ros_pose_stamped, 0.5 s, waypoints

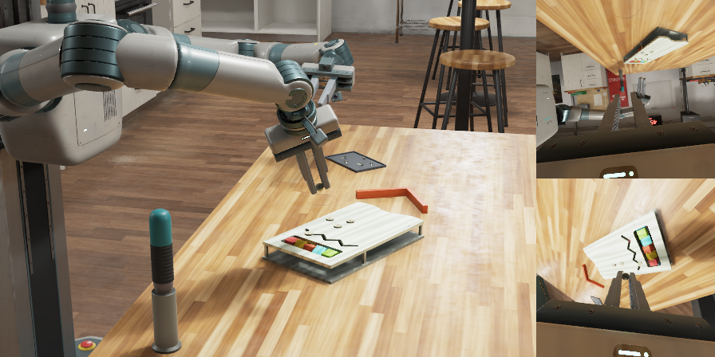R 671 -116 159, 6 52 -85, -82 -46 -33, 16. L 552 241 223, 5 -96 -26, 100 6 -3, 25. Base. Camera 1136 -1682 720, -32 89 -32, 94 34 -1
right_pose: {position: {x: 0.6710, y: -0.1164, z: 0.1594}, orientation: {x: -0.848, y: 0.455, z: 0.102, w: 0.252}}
right_gripper: {position: 0.0158}
left_pose: {position: {x: 0.5517, y: 0.2413, z: 0.2226}, orientation: {x: 0.535, y: 0.585, z: -0.426, w: 0.436}}
left_gripper: {position: 0.0245}
base: {forward: 0.0000, left: 0.0000, turn_left: 0.000}

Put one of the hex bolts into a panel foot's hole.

right_pose: {position: {x: 0.7186, y: -0.1196, z: 0.0683}, orientation: {x: -0.912, y: 0.388, z: -0.051, w: 0.125}}
right_gripper: {position: 0.0000}
left_pose: {position: {x: 0.5875, y: 0.3637, z: 0.1707}, orientation: {x: 0.537, y: 0.645, z: -0.359, w: 0.409}}
base: {forward: 0.0002, left: -0.0001, turn_left: 0.000}
